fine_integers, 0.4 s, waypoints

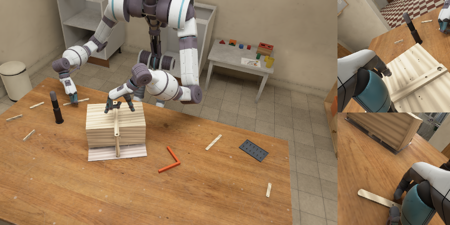R 439 -367 6, -2 11 -99, 77 63 6, 8, tips 24 37 133, 26 79 135, 9 54 93. L 631 42 227, 4 3 -100, -47 88 0, 83, tips 21 14 152, 22 -124 154, 8 -54 93. Base. Camera 1588 532 1150, -74 -17 -65, -29 95 8
43886,-36721,577,-13122,-27831,-1386,844,2389,3742,13318,2615,7864,13512,869,5390,9283,63066,4219,22694,-7464,30043,226,8308,2123,1405,15175,2188,-12448,15438,809,-5438,9283,0,0,0

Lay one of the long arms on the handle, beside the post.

43886,-36721,177,-13177,-27802,-1326,785,2405,3818,13270,2674,7902,13577,869,5394,9299,63041,4177,22669,-7513,29971,249,8367,2156,1337,15203,2152,-12885,15326,811,-5414,9323,22,-33,-1
